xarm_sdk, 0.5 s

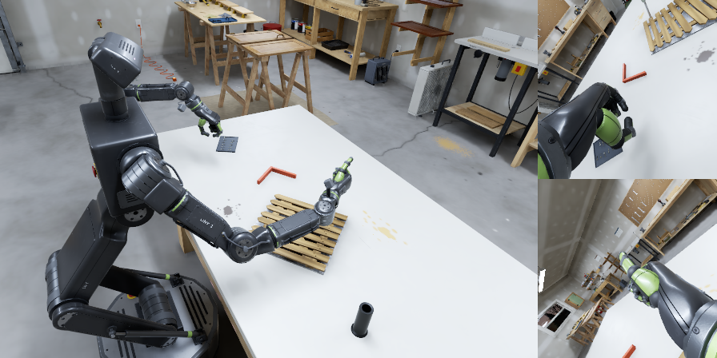R 681 -192 233, 26 96 8, 96 -27 9, 0, tips 68 94 79, 22 42 74, 5 38 69, -11 35 67, -29 44 73. L 399 290 172, 0 0 -100, -82 58 0, 4, tips 17 -33 106, 18 -61 108, 7 -44 74, -10 -41 66, -21 -39 59. Base. Camera -55 -1000 942, 41 70 -59, 88 -48 4
right.set_servo_cartesian([681.1, -192.3, 232.6, 51.0, -83.1, -156.3])
right.set_gripper_position(0)
right.move_thumb(67.8, 93.6, 79.1)
right.move_index(21.7, 42.2, 73.9)
right.move_middle(4.8, 37.7, 69.0)
right.move_ring(-11.3, 35.5, 66.7)
right.move_little(-28.8, 43.6, 73.3)
left.set_servo_cartesian([399.3, 290.1, 172.1, 180.0, 0.0, -125.3])
left.set_gripper_position(36)
left.move_thumb(17.3, -33.1, 106.1)
left.move_index(18.2, -60.7, 107.8)
left.move_middle(6.6, -43.6, 74.3)
left.move_ring(-10.0, -40.7, 65.7)
left.move_little(-21.4, -39.4, 59.3)
base.move(0.0, 0.0, 0.0)

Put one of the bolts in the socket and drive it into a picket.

right.set_servo_cartesian([681.3, -192.6, 223.3, 52.9, -83.2, -158.1])
right.set_gripper_position(2)
right.move_thumb(64.7, 95.2, 79.4)
right.move_index(21.8, 42.6, 70.2)
right.move_middle(4.8, 39.3, 64.6)
right.move_ring(-11.3, 36.6, 63.0)
right.move_little(-28.8, 43.6, 72.2)
left.set_servo_cartesian([398.7, 290.5, 172.2, 180.0, 0.0, -125.2])
left.set_gripper_position(34)
left.move_thumb(17.3, -32.8, 106.7)
left.move_index(18.1, -60.6, 107.6)
left.move_middle(6.5, -43.7, 74.5)
left.move_ring(-10.0, -40.7, 65.3)
left.move_little(-21.5, -39.5, 58.6)
base.move(0.0, -0.1, 0.0)
